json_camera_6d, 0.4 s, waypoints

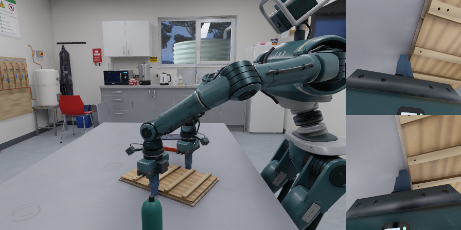R 64 218 925, 1 98 19, -55 17 -82, 0. L -60 252 741, 1 98 19, 55 -17 82, 0. Base. Camera 404, -1 -98 -19
{"right": {"position": [0.064, 0.218, 0.925], "rotation": [0.835, 0.096, -0.542, -0.550, 0.166, -0.819], "gripper": 0.000}, "left": {"position": [-0.060, 0.252, 0.741], "rotation": [-0.835, -0.092, 0.542, 0.549, -0.166, 0.819], "gripper": 0.000}, "base": [0.000, 0.000, 0.000]}

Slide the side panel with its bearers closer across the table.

{"right": {"position": [0.063, 0.217, 0.924], "rotation": [0.830, 0.098, -0.549, -0.557, 0.165, -0.814], "gripper": 0.000}, "left": {"position": [-0.059, 0.253, 0.742], "rotation": [-0.835, -0.092, 0.542, 0.549, -0.167, 0.819], "gripper": 0.000}, "base": [0.000, 0.000, 0.000]}
